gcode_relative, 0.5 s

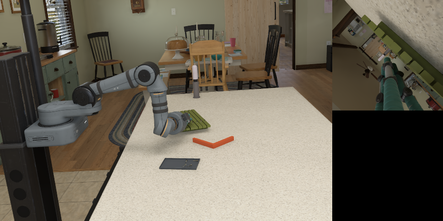R 631 238 69, 33 93 -17, -7 -16 -99, 10. Base. Camera 714 -1600 631, -10 96 -27, 99 8 -8

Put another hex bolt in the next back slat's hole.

G91 G1 X-3.5 Y-93.6 Z5.3 A-13.7 B12.8 C-4.5 S9.1
